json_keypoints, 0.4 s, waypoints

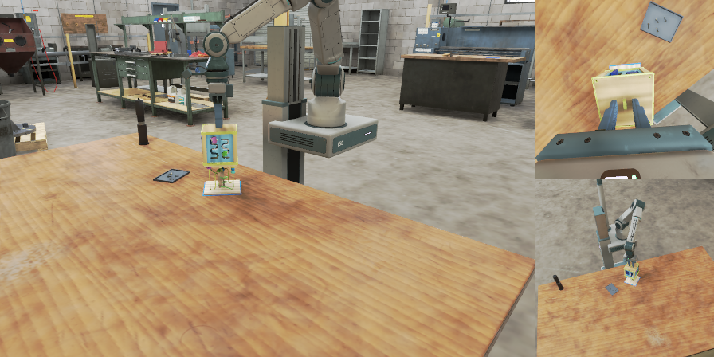R 4 -489 974, 2 -2 -100, -74 67 -3, 26. Base. Camera 906 -1250 1231, -64 69 -35, 74 68 0
{"arm": {"points": [1.9, -487.2, 1094.0, 21.3, -504.5, 974.6, -12.7, -473.9, 973.4]}, "base": [0.0, 0.0, 0.000]}

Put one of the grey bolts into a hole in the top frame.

{"arm": {"points": [-38.6, -493.2, 1113.4, -16.3, -511.7, 994.1, -56.1, -478.6, 992.8]}}
